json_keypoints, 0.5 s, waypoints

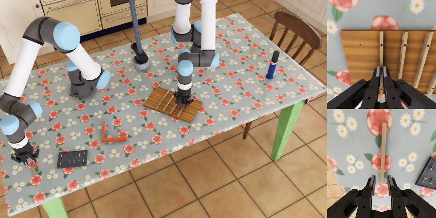R 510 -798 824, 0 -1 -100, 8 100 -1, 28. L 476 71 799, -1 0 -100, -79 -62 0, 5. Camera 1603 -565 2151, -62 28 -73, 42 91 -1
{"right": {"points": [509.5, -797.4, 943.7, 507.7, -821.9, 823.8, 511.6, -774.1, 823.5]}, "left": {"points": [476.4, 70.4, 918.7, 465.9, 63.2, 798.7, 485.4, 78.5, 798.6]}}

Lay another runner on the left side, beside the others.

{"right": {"points": [509.5, -797.4, 943.7, 507.9, -821.9, 823.8, 511.7, -774.1, 823.6]}, "left": {"points": [476.2, 70.4, 915.8, 467.6, 64.7, 795.8, 483.3, 77.1, 795.8]}}
